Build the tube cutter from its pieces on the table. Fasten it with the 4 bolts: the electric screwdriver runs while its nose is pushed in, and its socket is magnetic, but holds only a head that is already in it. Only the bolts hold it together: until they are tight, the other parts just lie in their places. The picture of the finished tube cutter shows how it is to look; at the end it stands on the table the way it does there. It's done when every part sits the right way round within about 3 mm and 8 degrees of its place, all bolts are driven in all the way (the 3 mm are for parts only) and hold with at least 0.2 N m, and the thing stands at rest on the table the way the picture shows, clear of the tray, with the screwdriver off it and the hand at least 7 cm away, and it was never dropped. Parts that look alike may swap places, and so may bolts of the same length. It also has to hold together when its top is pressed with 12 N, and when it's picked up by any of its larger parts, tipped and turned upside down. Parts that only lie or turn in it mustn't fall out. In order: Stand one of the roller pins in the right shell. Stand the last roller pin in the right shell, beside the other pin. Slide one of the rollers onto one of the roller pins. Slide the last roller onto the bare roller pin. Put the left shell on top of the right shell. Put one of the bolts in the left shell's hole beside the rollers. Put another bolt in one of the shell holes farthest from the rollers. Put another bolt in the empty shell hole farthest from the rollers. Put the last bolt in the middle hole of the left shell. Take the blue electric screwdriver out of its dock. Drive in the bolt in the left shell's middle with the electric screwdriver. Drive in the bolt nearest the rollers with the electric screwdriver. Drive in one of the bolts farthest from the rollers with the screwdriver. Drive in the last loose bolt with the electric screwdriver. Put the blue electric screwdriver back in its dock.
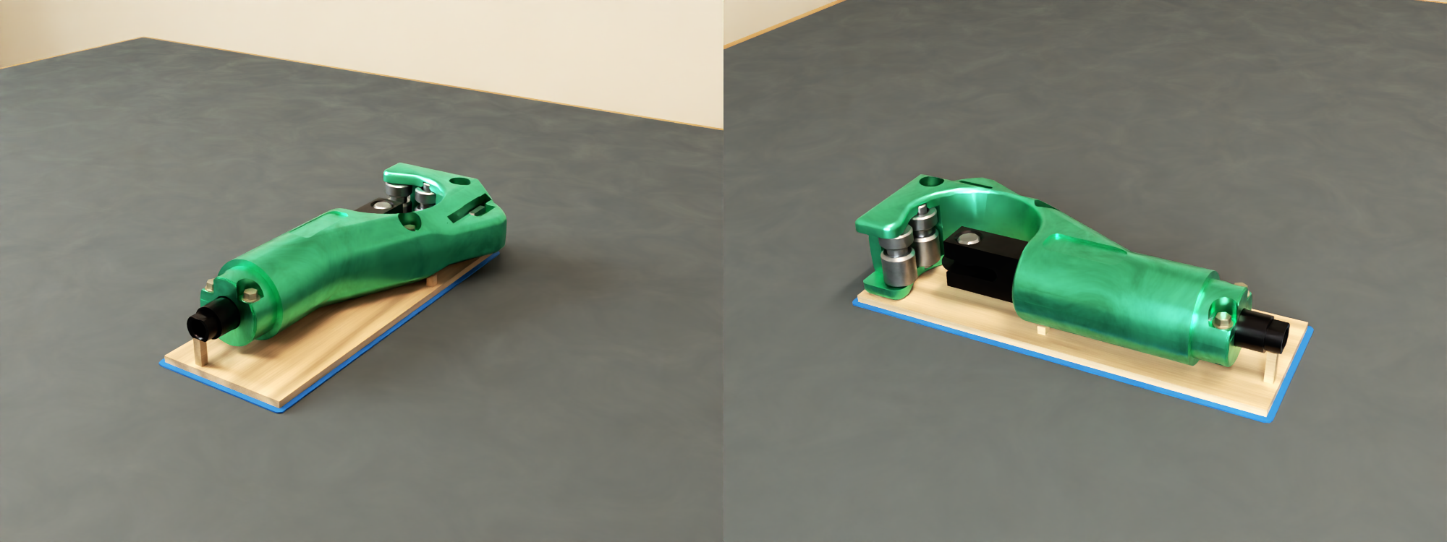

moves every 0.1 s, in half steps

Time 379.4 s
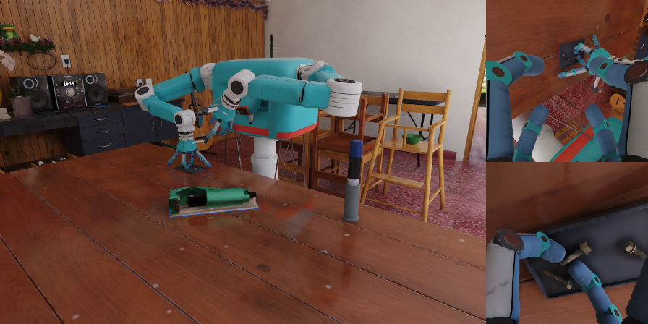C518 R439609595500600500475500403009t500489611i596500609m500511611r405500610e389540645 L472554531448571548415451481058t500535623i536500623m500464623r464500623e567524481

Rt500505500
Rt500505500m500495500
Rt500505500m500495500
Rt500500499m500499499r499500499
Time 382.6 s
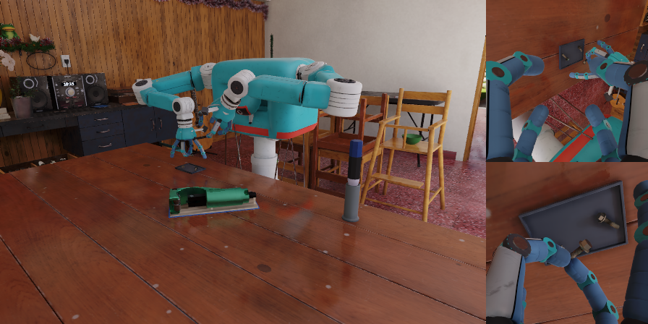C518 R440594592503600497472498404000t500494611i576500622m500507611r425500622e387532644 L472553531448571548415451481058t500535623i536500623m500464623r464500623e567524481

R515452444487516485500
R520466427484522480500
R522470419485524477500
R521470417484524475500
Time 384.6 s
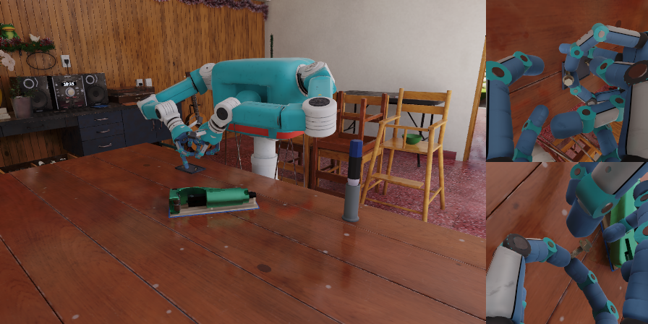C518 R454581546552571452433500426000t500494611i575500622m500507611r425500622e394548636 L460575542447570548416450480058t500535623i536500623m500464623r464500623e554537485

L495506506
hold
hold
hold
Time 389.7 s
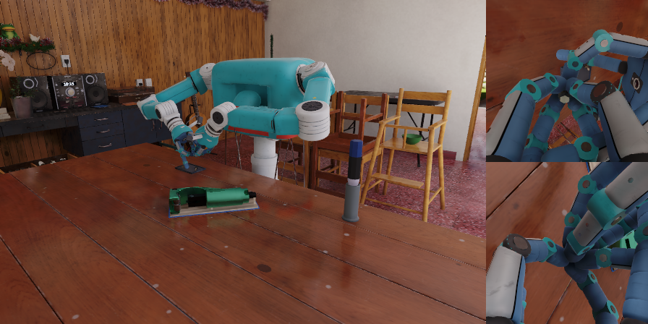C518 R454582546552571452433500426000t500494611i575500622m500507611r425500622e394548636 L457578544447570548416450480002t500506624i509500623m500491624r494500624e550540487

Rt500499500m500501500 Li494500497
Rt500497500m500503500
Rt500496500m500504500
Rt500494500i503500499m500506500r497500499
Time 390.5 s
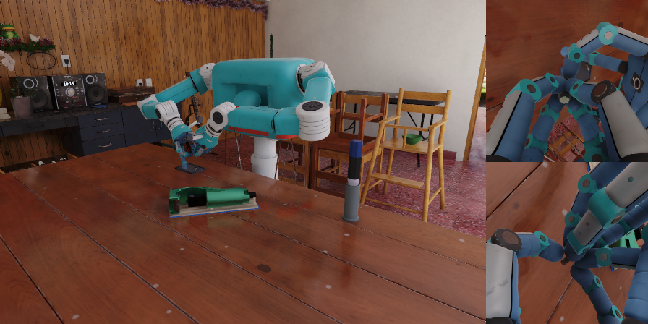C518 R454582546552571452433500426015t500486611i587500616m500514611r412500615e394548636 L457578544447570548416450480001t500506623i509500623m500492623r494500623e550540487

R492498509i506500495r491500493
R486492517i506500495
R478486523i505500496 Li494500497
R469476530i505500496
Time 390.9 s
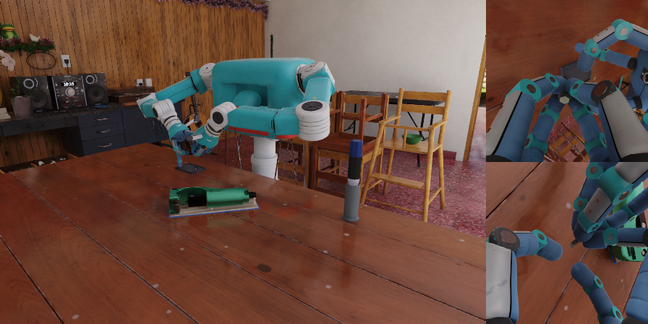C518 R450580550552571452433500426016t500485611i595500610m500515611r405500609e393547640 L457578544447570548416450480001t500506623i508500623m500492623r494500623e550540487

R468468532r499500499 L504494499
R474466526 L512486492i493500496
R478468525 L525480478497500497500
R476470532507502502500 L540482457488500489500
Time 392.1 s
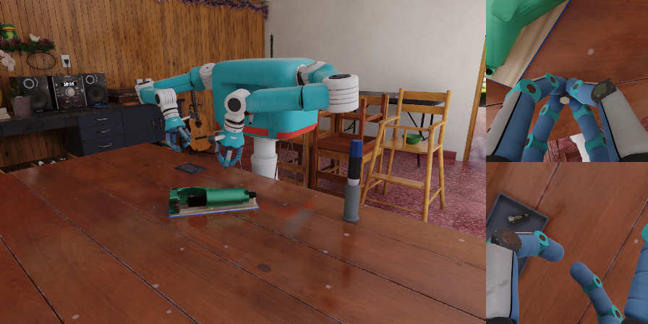C518 R437583576527592472416508446014t500487611i594500611m500514611r405500610e387534654 L487580510480596519402481493001t500506623i508500623m500492623r493500623e566521481

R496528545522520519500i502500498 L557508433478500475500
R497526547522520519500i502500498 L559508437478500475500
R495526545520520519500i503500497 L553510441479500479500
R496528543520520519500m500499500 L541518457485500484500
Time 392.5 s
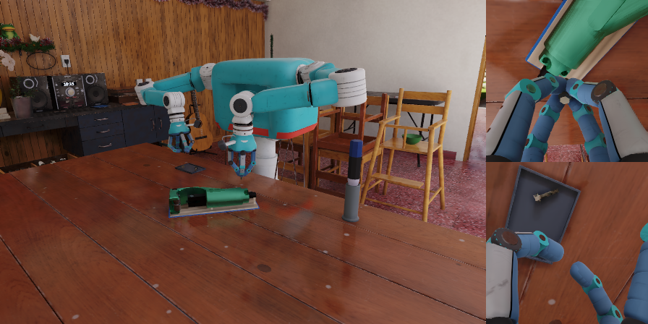C518 R435590587510598484408503461014t500487611i593500611m500514611r405500610e387534653 L499583495496600504400496494001t500506623i508500623m500492623r493500623e571517481

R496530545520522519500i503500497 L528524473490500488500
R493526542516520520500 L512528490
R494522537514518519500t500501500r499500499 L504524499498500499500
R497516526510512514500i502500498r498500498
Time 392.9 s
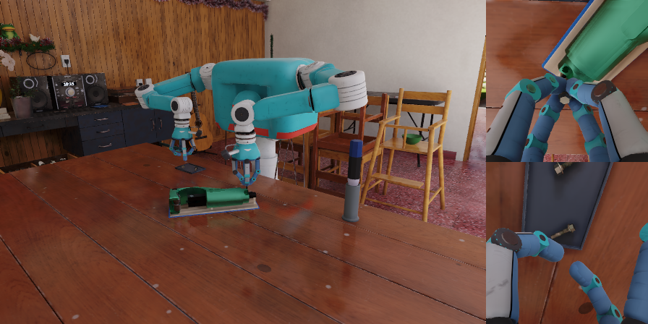C518 R434596595494600496404493475012t500487611i593500612m500513611r405500610e388538651 L502589493500600500400500495001t500506623i508500623m500492623r493500623e571519481

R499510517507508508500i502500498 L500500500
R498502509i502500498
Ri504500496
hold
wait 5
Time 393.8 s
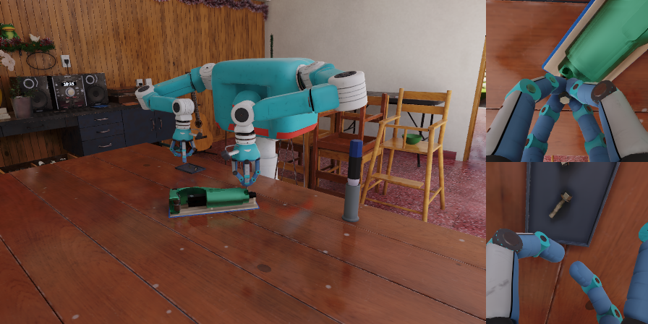C518 R433597597492600498403492477012t500487611i592500612m500513611r405500610e389539650 L502589493500600500400500494001t500506623i508500623m500492623r493500623e571520481

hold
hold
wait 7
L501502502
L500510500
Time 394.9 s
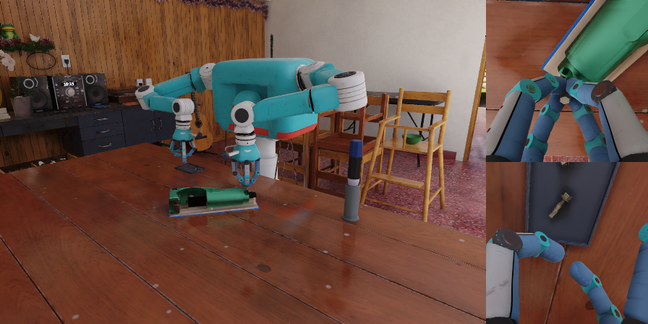C518 R433597597492600498403492477012t500487611i592500612m500513611r405500610e389539650 L502590493500600500400500494001t500506623i508500623m500492623r493500623e571520481

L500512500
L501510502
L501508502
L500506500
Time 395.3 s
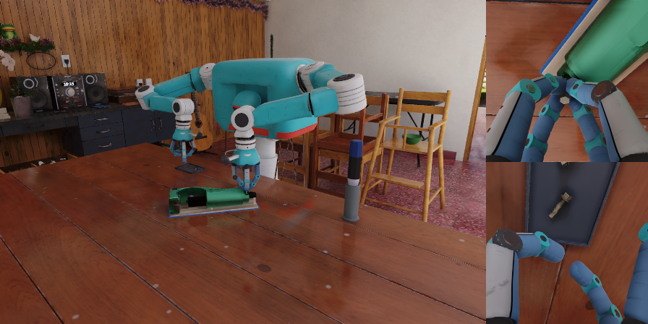C518 R433597597492600498403492477012t500487611i592500612m500513611r405500610e389539650 L501593493500600500400500494001t500506623i508500623m500492623r493500623e571522481

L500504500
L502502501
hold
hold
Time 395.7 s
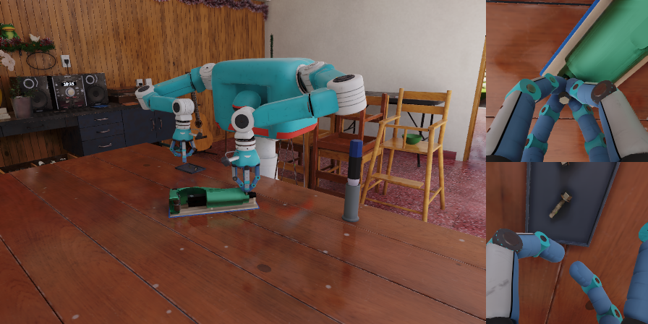C518 R433597597492600498403492477012t500487611i592500612m500513611r405500610e389539650 L501593493500600500400500494001t500506623i508500623m500492623r494500623e571522481

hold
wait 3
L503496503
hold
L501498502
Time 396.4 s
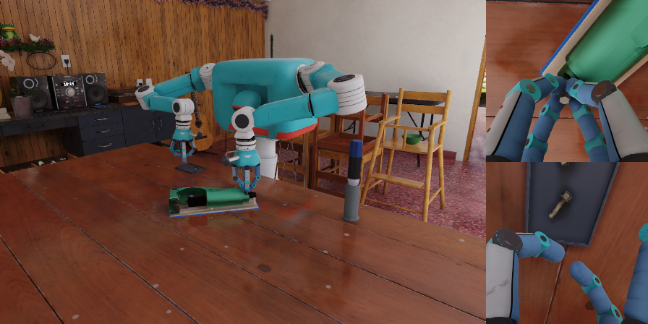C518 R433597597492600498403492477012t500487611i592500612m500513611r405500610e389539650 L502593493500600500400500494001t500506623i508500623m500492623r494500623e571522481

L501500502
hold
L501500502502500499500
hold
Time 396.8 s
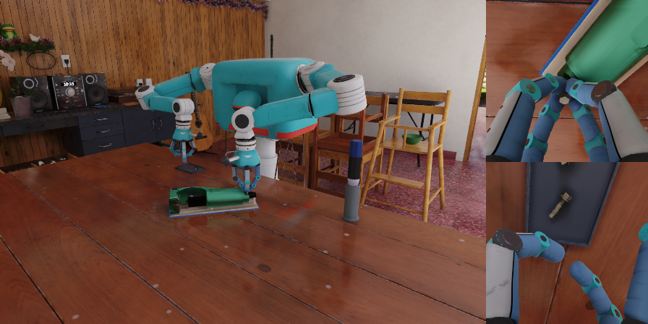C518 R433597597492600498403492477012t500487611i592500612m500513611r405500610e389539650 L502593493500600501400500494001t500506623i508500623m500492623r494500623e571522481

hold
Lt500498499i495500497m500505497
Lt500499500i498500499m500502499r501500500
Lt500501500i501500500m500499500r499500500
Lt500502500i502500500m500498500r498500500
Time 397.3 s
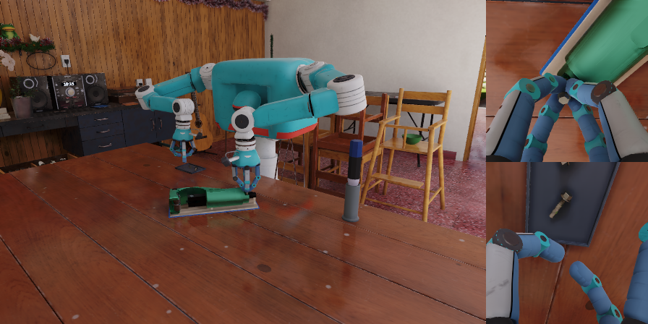C518 R433597597492600498403492477012t500487611i592500612m500513611r405500610e389539650 L502593493500600501400500494002t500506623i509500623m500491623r494500623e571522481

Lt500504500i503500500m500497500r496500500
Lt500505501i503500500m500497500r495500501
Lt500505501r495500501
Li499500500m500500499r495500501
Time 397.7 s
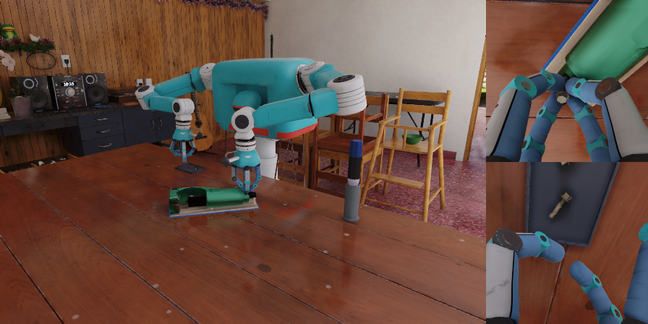C518 R433597597492600498403492477012t500487611i592500612m500513611r405500610e389539650 L502594493500600501400500494007t500508622i512500623m500488623r492500622e571522481

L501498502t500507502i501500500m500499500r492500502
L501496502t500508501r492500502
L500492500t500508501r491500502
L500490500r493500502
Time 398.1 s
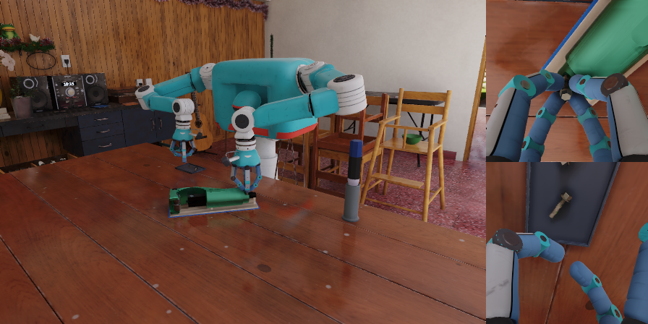C518 R433597597492600498403492477012t500487611i592500612m500513611r405500610e389539650 L502593493500600501400500494013t500513622i513500623m500487623r487500623e571522481

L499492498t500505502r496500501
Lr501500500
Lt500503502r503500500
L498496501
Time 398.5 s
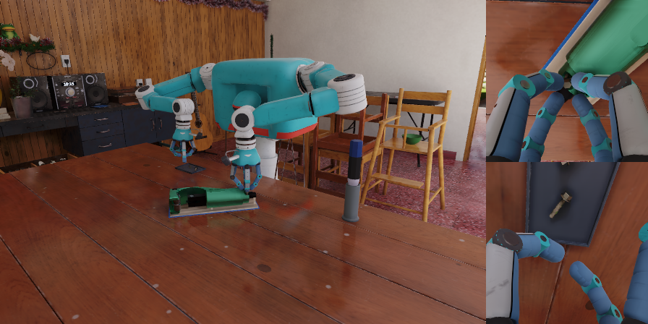C518 R433597597492600498403492477012t500487611i592500612m500513611r405500610e389539650 L502592493500600501400500494015t500515623i513500623m500487623r484500623e571522481

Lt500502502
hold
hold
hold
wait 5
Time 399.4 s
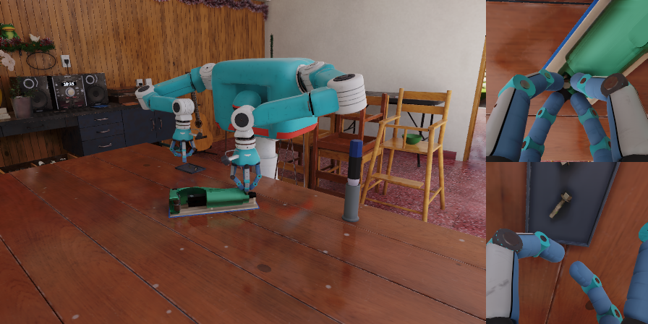C518 R433597597492600498403492477012t500487611i592500612m500513611r405500610e389539650 L501592493500600501400500494013t500514623i513500623m500487623r486500623e571522481

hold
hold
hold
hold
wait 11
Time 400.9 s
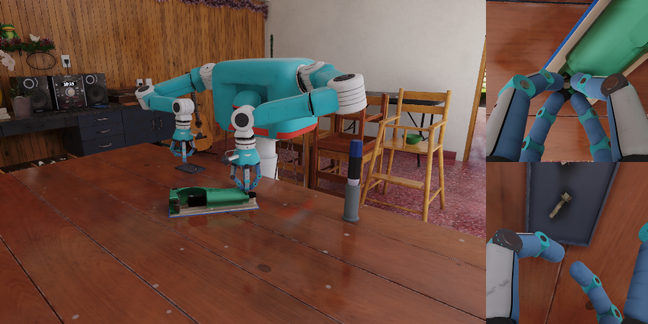C518 R433597597492600498403492477012t500487611i592500612m500513611r405500610e389539650 L502592493500600501400500494013t500514623i513500623m500487623r486500623e571522481

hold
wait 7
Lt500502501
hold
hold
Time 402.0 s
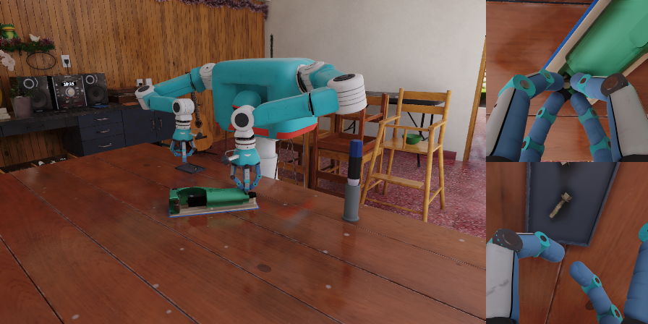C518 R433597597492600498403492477012t500487611i592500612m500513611r405500610e389539650 L501592493500600501400500494013t500514623i513500623m500487623r486500623e571522481

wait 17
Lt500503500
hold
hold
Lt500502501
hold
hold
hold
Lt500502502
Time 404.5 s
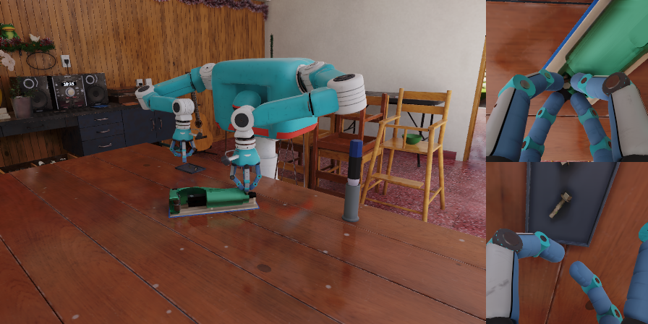C518 R433597597492600498403492477012t500487611i592500612m500513611r405500610e389539650 L501592493500600501400500494013t500514623i513500623m500487623r486500623e571522481

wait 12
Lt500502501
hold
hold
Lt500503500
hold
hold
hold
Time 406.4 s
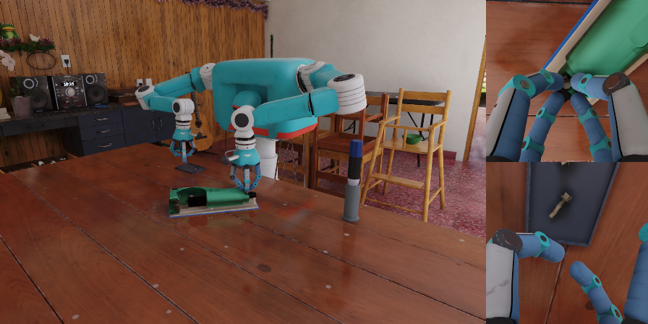C518 R433597597492600498403492477012t500487611i592500612m500513611r405500610e389539650 L502592493500600501400500494014t500514623i513500623m500487623r486500623e571522481

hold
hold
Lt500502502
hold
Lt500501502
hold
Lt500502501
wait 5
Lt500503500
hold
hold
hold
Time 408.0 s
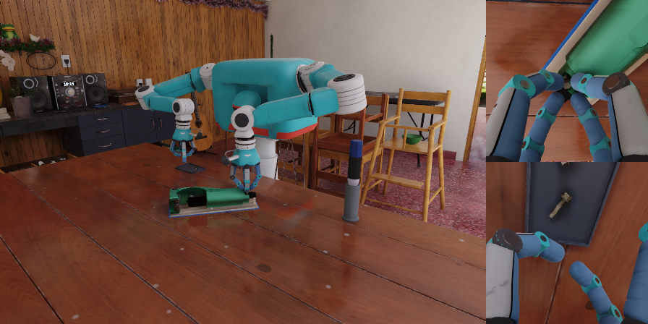C518 R433597597492600498403492477012t500487611i592500612m500513611r405500610e389539650 L502592493500600501400500494014t500514623i513500623m500487623r486500623e571522481

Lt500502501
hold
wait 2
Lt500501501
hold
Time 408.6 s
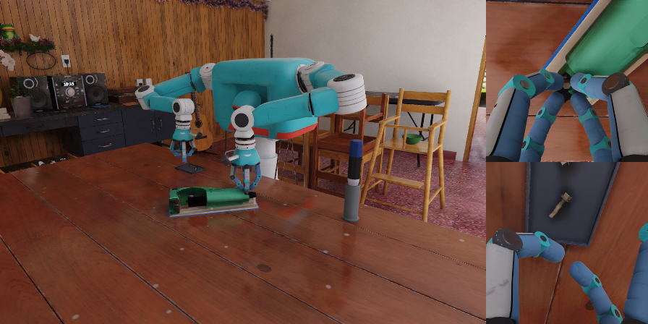C518 R433597597492600498403492477012t500487611i592500612m500513611r405500610e389539650 L501592493500600501400500494013t500514623i513500623m500487623r486500623e571522481

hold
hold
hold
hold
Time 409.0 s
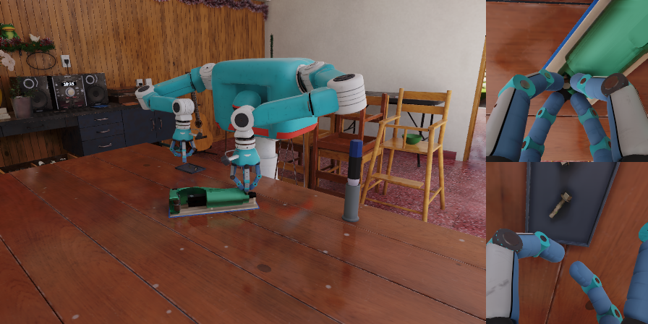C518 R433597597492600498403492477012t500487611i592500612m500513611r405500610e389539650 L501592493500600501400500494013t500514623i513500623m500487623r486500623e571522481

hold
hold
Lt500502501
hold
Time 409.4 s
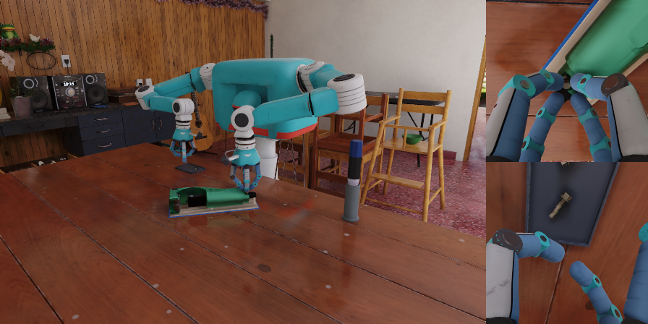C518 R433597597492600498403492477012t500487611i592500612m500513611r405500610e389539650 L501592493500600501400500494013t500514623i513500623m500487623r486500623e571522481

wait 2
R504498501 L502490501t500506501i504500500m500495500r496500500
R515500500503498495500 L501476502t500507501
R524504497504496491500 L497460505501500502500t500506500i506500500m500494500r495500499
R526514495502496491500 L491446513504500505500t500502500r496500500
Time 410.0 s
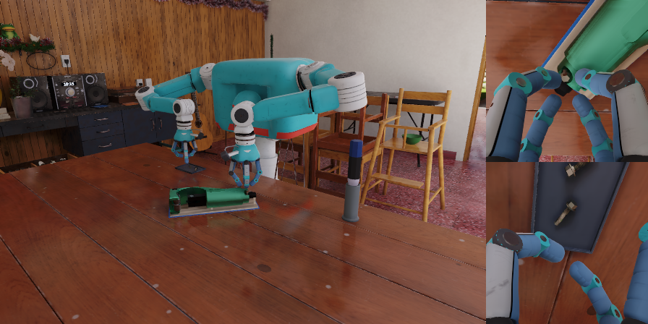C518 R436598596495600500403495475012t500487611i592500612m500513611r405500610e389540648 L501588493500600501400500494024t500520624i517500623m500483623r483500623e571519481

R522522496502496491500 L480440525510500512500t500503499i506500500m500495500r495500500
R516526497 L466440541518500520500m500496500e504480499
R508526500501500498500e506512498 L459446554522500525500t500505500i506500500m500494500r494500500
R502522501 L459448558524500526500e502498501
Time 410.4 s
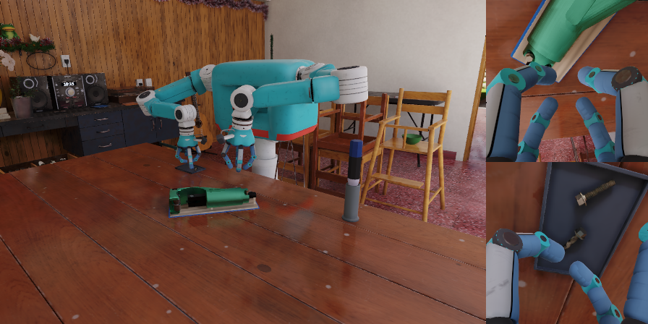C518 R440604596500600501404500474012t500487611i592500612m500513611r405500610e390545647 L494576502487598513401487494033t500524623i523500623m500477623r477500623e572515481

R501514502 L459448560525500528500t500505500i506500500m500494500r494500500
R503508503 L461456559524500526500t500504500
L459452558524500526500t500505500i506500500m500494500r494500500
R500496500 L457452559525500528500t500504500
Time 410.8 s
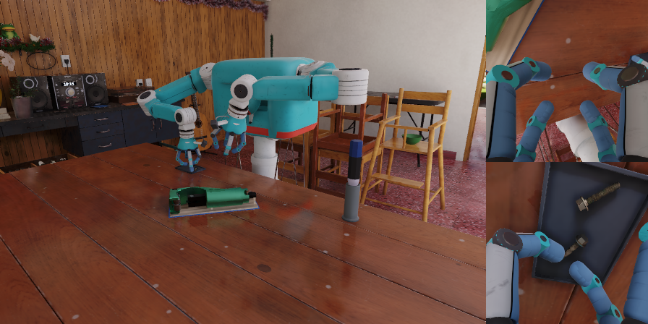C518 R440607596500600501404500474012t500487611i592500612m500513611r405500610e391545647 L484566515467589530406469490044t500529623i529500623m500471623r471500623e572517481

L457452559525500528500t500505500i506500500m500494500r494500500
L460452556522500525500t500504500
L465458550519500522500t500504500i504500500m500496500r496500500
L475470536515500516500
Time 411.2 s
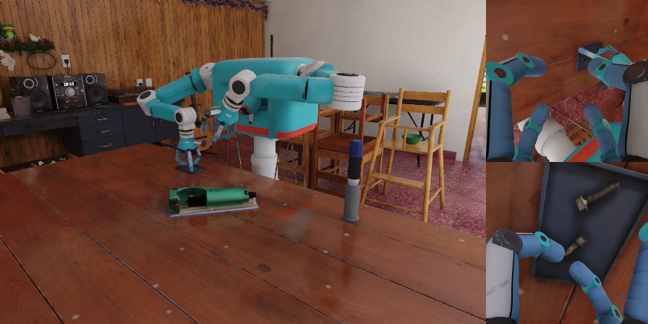C518 R440607596500600501404500474012t500487611i592500612m500513611r405500610e391545648 L475556527451576544413454483055t500535623i534500623m500466623r466500623e569520481

L488480522510500512500
L495490512
hold
hold
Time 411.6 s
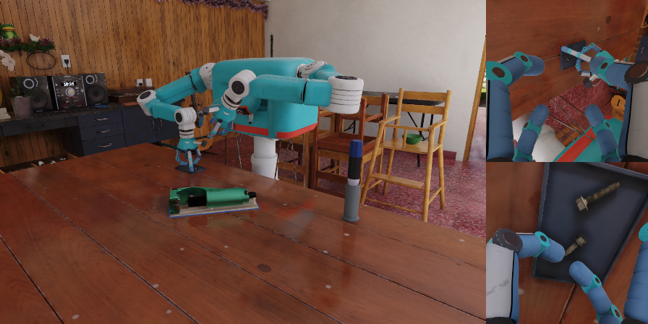C518 R440607596500600501404500474012t500487611i592500612m500513611r405500610e391545648 L473554530448571547415450481058t500536623i535500623m500465623r465500623e568522481

hold
L502496499
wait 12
R502500501
R502504501
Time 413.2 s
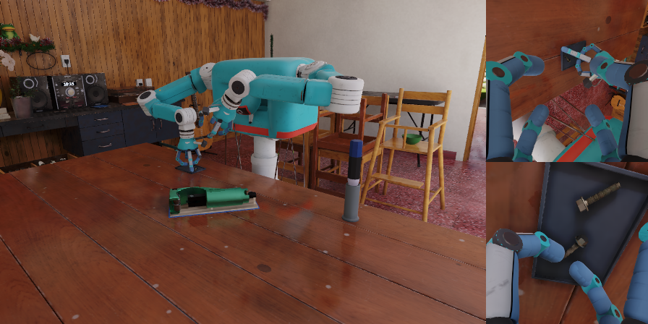C518 R440607596500600501404500474012t500487611i592500612m500513611r405500610e391546648 L473554530448571547415450481058t500536623i535500623m500465623r465500623e569522481

R501506502498500501500
R501506502
R502504501
R502502501i504500496
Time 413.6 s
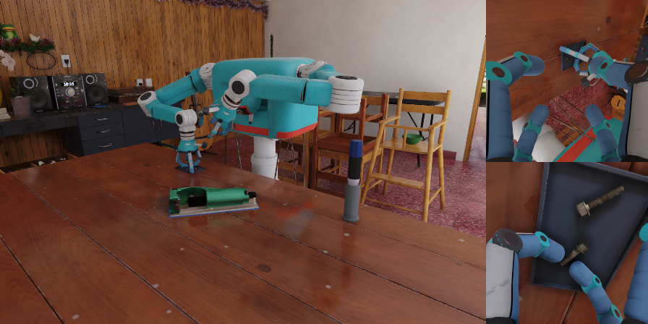C518 R440609596500600500404500474012t500487611i593500612m500513611r405500610e392547648 L473554530448571547415450481058t500536623i535500623m500465623r465500623e569522481

R501502502i504500496
R499504502i504500496
R501498502i504500496
Ri505500495m500500501
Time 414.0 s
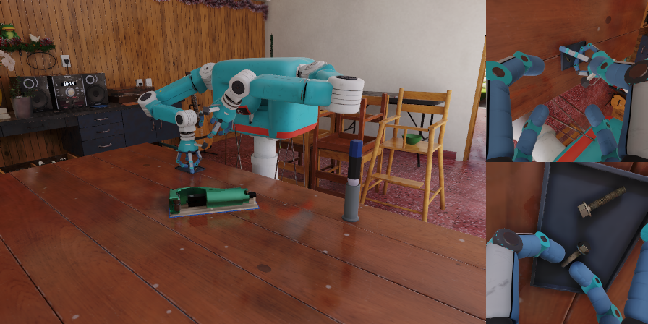C518 R440609596500600500404500474012t500488611i594500611m500513611r405500610e392547648 L473554530448571547415450481058t500536623i535500623m500465623r465500623e569522481

Rt500499501
Ri503500497
Ri502500498
hold
Ri502500498
Rt500504500m500495500r499500499
hold
Rt500505500m500495500
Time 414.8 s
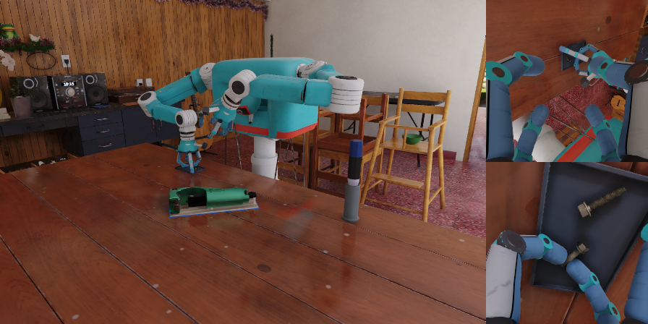C518 R440609596500600500404500474004t500491611i594500611m500508611r405500610e392547648 L473554530448571547415450481058t500536623i535500623m500465623r465500623e569522481

Rt500504500m500495500
Rt500504500m500495500
Rt500501499m500498498
Rt500502497i501500500m500495496r501500500
Rt500504495i497500502m500493493r503500503
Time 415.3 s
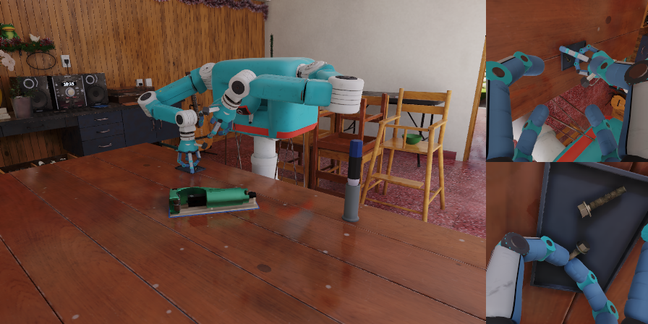C518 R440609596500600500404500474000t500493611i594500611m500506611r406500611e392547648 L473554530448571547415450481058t500536623i535500623m500465623r465500623e569522481

Rt500504497i495500504m500494495r505500504
Rt500504498i495500504m500493495r505500504
R501494502i495500504r505500503
R501492502r505500503
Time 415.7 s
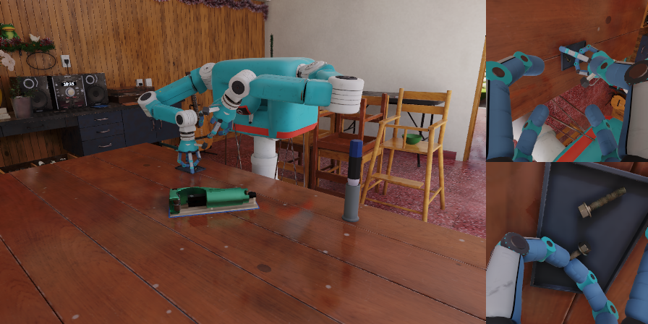C518 R440609596500600500404500474000t500493610i593500612m500506610r411500615e392547648 L473554530448571547415450481058t500536623i535500623m500465623r465500623e569522481

R501488502i495500504r504500503
R499482502t500504497i495500504r506500504
R498480501i495500504
R502480499i495500503r502500501
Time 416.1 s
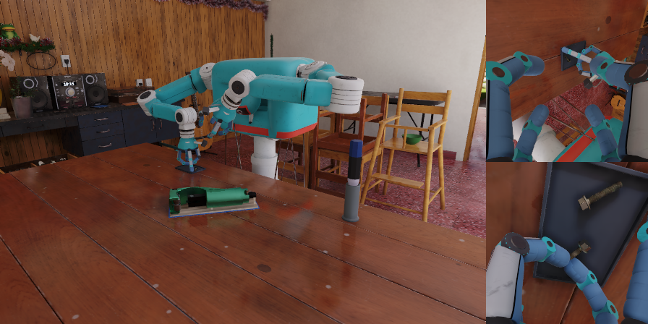C518 R440606596500600500404500474000t500494610i588500615m500506610r417500619e391545648 L473554530448571547415450481058t500536623i535500623m500465623r465500623e569522481

R502482499r501500501
R502486499i498500501r501500501
R502490499i496500502r501500500
Ri495500503r498500499
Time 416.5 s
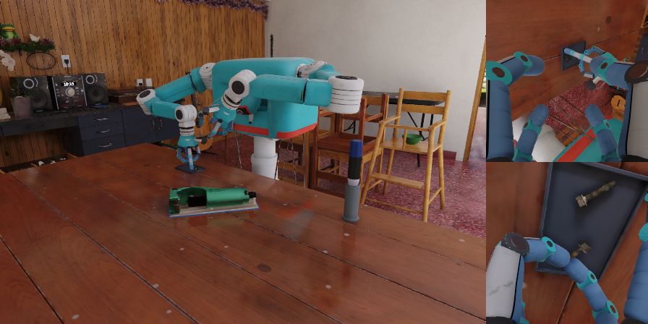C518 R440604596500600500404500474000t500494610i584500618m500506610r418500620e391544647 L473554530448571547415450481058t500536623i535500623m500465623r465500623e569522481

Ri495500503
Ri496500502
hold
hold
Ri498500501
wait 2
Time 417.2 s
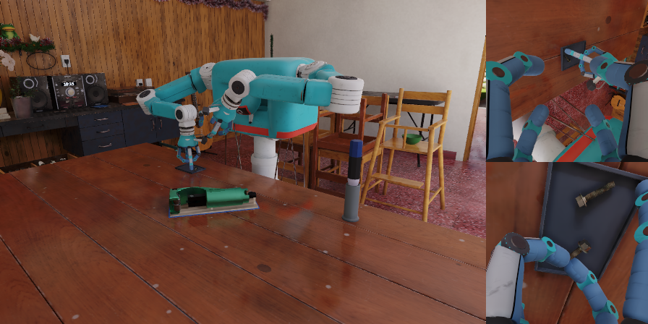C518 R440604596500600500404500474000t500494610i576500622m500506610r416500618e391544647 L473554530448571547415450481058t500536623i535500623m500465623r465500623e569522481

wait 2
R501492502
R501480502
R499464498500498500500
R502446487497494497500
